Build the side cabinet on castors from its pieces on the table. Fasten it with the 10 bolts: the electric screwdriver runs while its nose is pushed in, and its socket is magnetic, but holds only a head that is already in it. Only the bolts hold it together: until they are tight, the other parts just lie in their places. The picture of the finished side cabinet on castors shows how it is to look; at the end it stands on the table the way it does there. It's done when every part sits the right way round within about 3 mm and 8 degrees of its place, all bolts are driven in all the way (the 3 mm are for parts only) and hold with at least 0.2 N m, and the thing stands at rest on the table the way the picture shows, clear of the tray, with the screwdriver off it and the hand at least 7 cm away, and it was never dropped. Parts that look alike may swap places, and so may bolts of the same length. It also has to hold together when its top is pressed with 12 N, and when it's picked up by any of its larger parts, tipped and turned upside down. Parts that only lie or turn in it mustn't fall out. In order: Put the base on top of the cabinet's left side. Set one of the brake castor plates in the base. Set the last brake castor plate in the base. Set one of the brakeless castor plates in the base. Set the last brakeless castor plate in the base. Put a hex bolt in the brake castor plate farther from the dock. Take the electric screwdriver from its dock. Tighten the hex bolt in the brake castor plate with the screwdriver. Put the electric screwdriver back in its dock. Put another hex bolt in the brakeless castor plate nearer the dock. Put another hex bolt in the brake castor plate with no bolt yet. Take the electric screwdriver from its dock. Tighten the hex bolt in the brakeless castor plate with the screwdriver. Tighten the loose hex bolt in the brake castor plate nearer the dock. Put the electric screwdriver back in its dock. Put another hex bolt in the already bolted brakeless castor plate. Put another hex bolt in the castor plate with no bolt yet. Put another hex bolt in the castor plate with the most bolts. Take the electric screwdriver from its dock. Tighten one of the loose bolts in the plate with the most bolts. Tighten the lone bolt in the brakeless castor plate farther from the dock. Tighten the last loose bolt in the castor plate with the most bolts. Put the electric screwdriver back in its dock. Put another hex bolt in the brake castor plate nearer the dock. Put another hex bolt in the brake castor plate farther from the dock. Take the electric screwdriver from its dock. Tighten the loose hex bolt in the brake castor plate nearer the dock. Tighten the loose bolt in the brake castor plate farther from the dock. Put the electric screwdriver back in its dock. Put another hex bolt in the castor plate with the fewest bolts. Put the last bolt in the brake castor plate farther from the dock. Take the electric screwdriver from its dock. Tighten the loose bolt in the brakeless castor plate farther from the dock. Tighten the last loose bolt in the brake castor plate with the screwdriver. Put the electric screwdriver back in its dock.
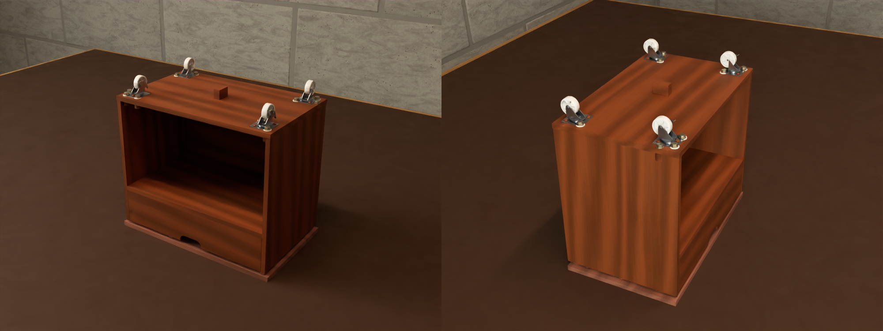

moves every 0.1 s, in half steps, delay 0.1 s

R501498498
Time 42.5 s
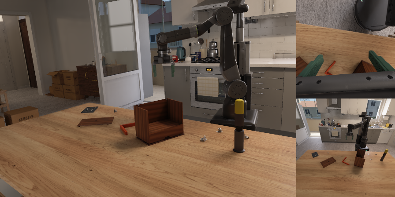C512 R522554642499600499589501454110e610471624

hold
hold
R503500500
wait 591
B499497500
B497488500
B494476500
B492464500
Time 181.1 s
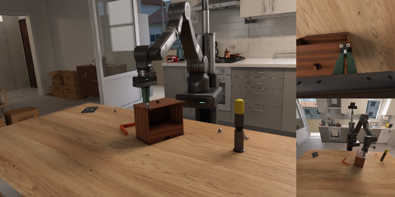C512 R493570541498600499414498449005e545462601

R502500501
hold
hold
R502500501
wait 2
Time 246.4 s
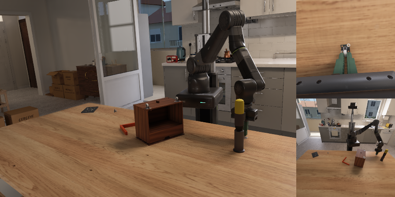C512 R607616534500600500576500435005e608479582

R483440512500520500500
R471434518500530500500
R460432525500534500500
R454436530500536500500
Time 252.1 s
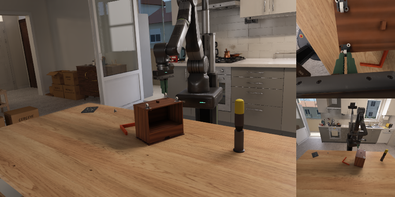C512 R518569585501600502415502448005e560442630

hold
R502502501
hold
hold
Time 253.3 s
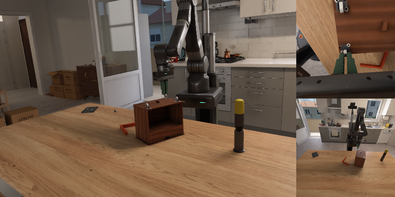C512 R518570585501600502415502448005e560443628

R503500500
hold
hold
R500500503
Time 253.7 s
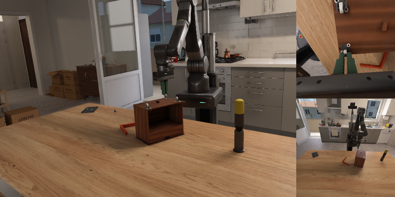C512 R519571585501600502415502448005e560443628

hold
hold
R502500501
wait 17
R502500501500502500514
R502500501500502500509
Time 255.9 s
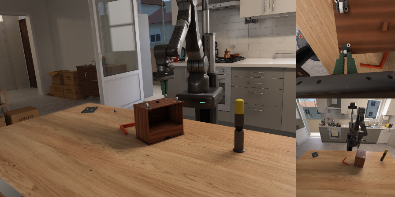C512 R518571585501600502415502448005e560443628

R500500503500500500500
hold
hold
hold
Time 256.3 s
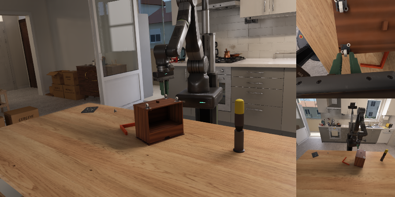C512 R518571585501600502414502448015e560443628

hold
R502494501
R502488501
R500482503
R498476506
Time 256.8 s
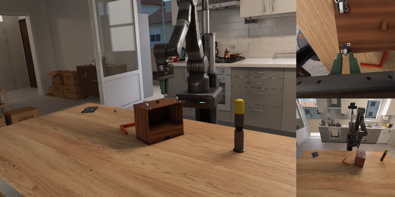C512 R519569585501600502414502448014e560442629

R495474506
R497478508
R498482506
R498488506
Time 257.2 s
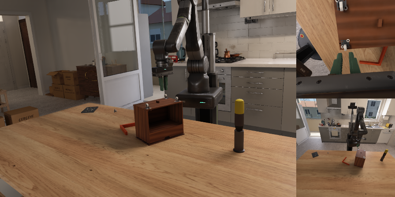C512 R518564587501600502414502448014e562441633

R499494504
hold
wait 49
R502498501500500500513
R498488506
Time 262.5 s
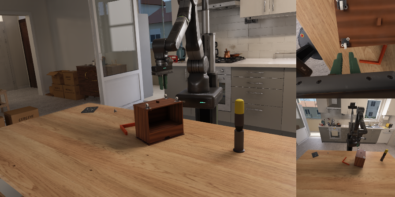C512 R517563587501600502414502448014e562440634

R492474514500498500500
R479470534497490500500
R464476556496480499500
R452488572494474498500
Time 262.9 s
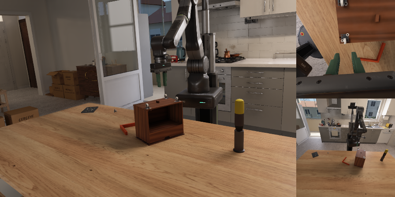C512 R515559591501600501416502445027e563439638

R446496580493470499500
R443506583492470501500
R443512583493470502500
R443516583495470504500
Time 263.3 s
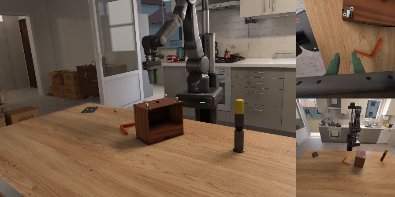C512 R503558607502600496430498429027e560438646

R445518581494470505500
R445522581494470505500
R445524581495470506500
R443526580497470508500
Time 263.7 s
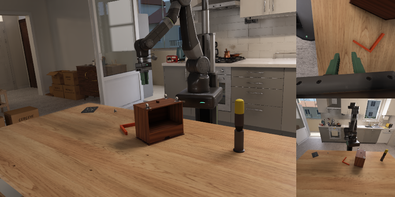C512 R490562626501600491448492415027e553439649

R444526578495472509500
R443526577495472509500
R444528578497472510500
R443532577499472512500
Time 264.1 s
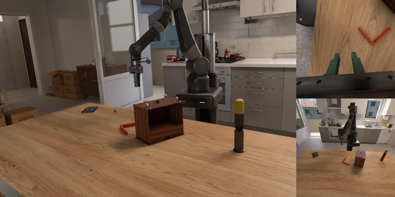C512 R478568644497599487469486406027e542442653

R443534577499470512500
R441534576500470513500
R442534574500472513500
R445538574502472514500
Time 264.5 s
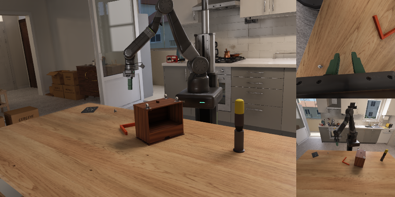C512 R464576661492598484491483402027e528448660

R445542574503472515500
R446546572505474514500
R444550568505474514500
R447556565507472513500
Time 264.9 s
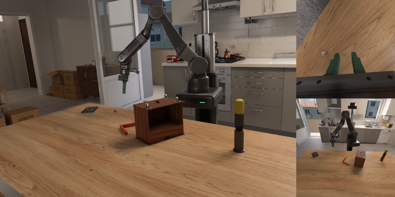C512 R452585678486598483514485402027e515456668

R449560562507472513500
R456562554507476513500
R461566543507478513500
R471562528509480512500
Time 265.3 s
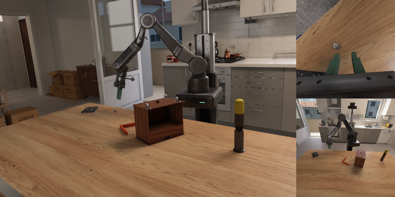C512 R440599692480597485534492406027e503467676

R479554517508484509500
R487542507506490505500
R493532502
R498518499
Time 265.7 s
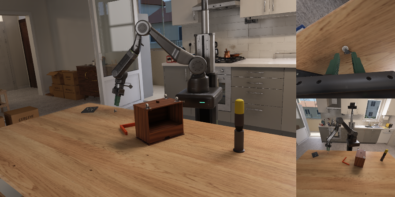C512 R435611696476596487546500411027e495477679

R501506498
hold
hold
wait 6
R503502500
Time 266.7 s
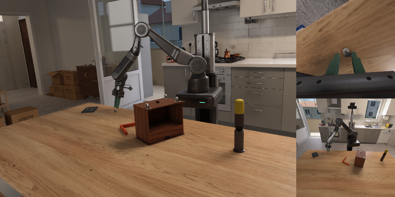C512 R434614696476596487546500411027e494479679

R506512502
R510522503
R507522501501500498500
R501518498
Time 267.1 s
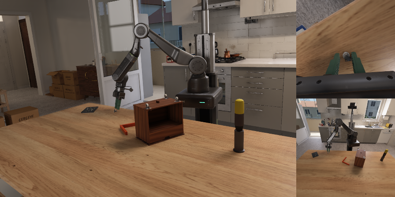C512 R435617697476596487546500411027e493480680

R498512496
R500508497
hold
R500502500
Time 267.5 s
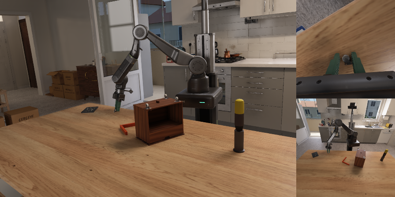C512 R435620696476596488546500411027e491483680

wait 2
R503500500500500500497
R503500500500500500496
R501498498500500500508
R501498498
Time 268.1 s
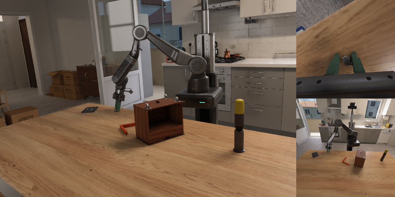C512 R435620696476596488546500411027e491483680

R501498498499500502497
hold
hold
hold
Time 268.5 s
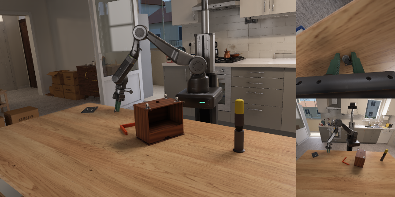C512 R435620696476596487546500411025e491483680

R502500501500500500497
hold
R501498498500500500497
R501498498
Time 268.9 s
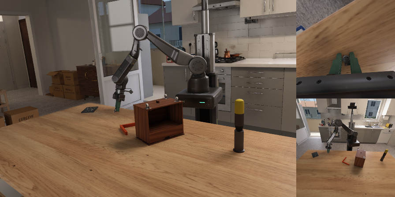C512 R435620697476596487546500411018e491483680

hold
hold
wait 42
R501492498501498498500
R501484498501496496500
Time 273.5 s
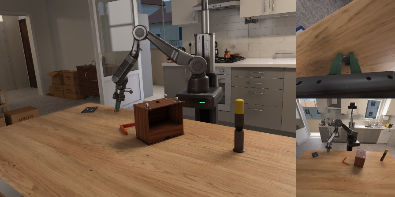C512 R435620696476596487546500411017e491483680

R502484497503490490500
R502490497505484484500
R502494497507480478500
R504494498510478475500
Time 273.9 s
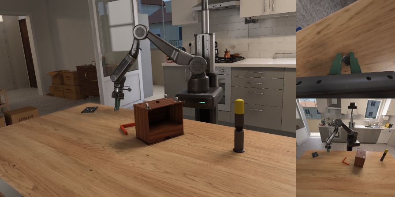C512 R435618696484598488553498415017e491483678

R505492496511478476500
R504492498513480477500
R504494501514480475500
R503494500517482475500
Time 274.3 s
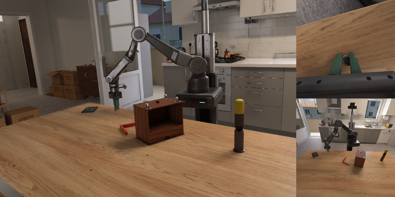C512 R435616695504600495565493424017e488487675

R502494501518484476500
R501494498520484478500
R500494500521484476500
R500494500523484477500
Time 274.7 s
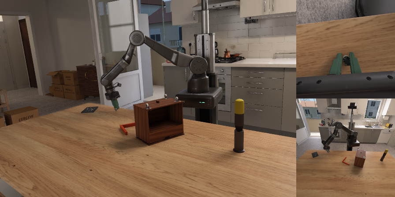C512 R436615695523597510573490432017e484493669

R500494503524486478500
R500494500525486481500
R499494502526488482500
R499494502529488482500
